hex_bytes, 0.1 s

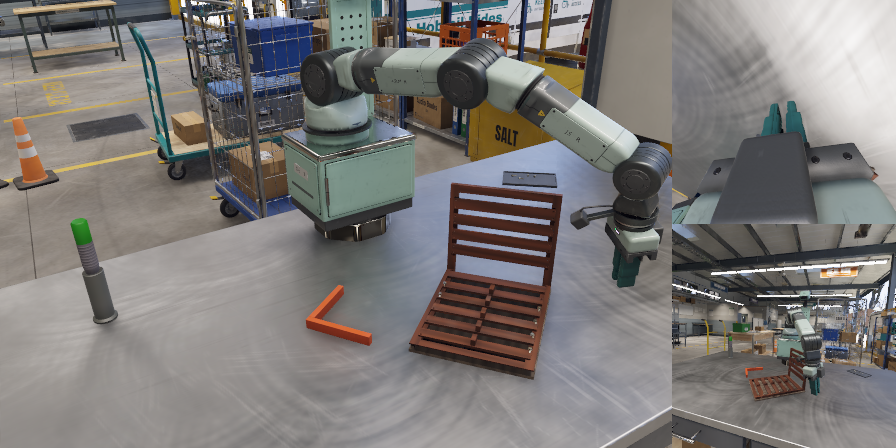R 493 580 897, 9 98 15, 1 15 -99, 11. Camera 656, -3 44 90, 100 6 0

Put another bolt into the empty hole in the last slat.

8B472484484085E7E5E19
